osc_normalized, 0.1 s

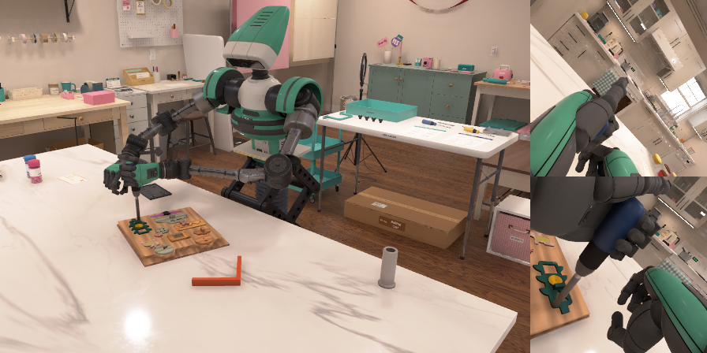R 633 -120 96, 31 16 -94, 84 41 35, 3, tips 17 34 106, 18 60 108, 6 43 74, -10 40 66, -22 39 59. L 638 -101 210, 48 -88 3, -88 -48 -2, 0, tips 66 -95 79, 21 -39 76, 5 -38 75, -11 -33 71, -28 -42 73. Base. Camera 1405 1267 713, -70 -63 -34, -68 74 2

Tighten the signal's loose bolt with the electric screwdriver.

[0.000, 0.000, 0.000, 0.000, 0.000, 0.000, 0.94, 0.000, 0.000, 0.000, 0.000, 0.000, 0.000, 0.000, 0.000, 0.000, 0.000, 0.000, 0.000, 0.000, 0.000, 0.000, -0.002, -0.001, -0.004, 0.000, 0.000, 0.000, 1.00, 0.000, 0.000, 0.000, 0.000, 0.000, 0.000, 0.000, 0.000, 0.000, 0.000, 0.000, 0.000, 0.000, 0.000, 0.000, 0.000, 0.000, 0.000]
